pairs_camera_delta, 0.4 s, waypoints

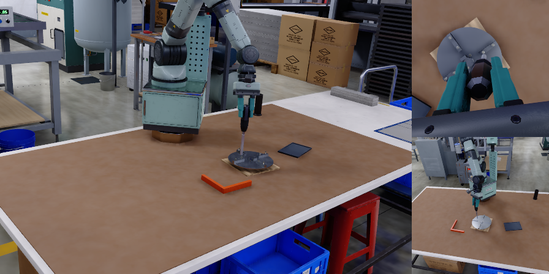R 153 -87 1772, -2 100 7, -99 -1 -17, 29. Camera 739, 7 -94 -35

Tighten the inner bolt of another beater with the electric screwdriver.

position x=+1 y=+4 z=-7 rotation rx=+0.2 ry=-0.8 rz=-0.4 grip=-29
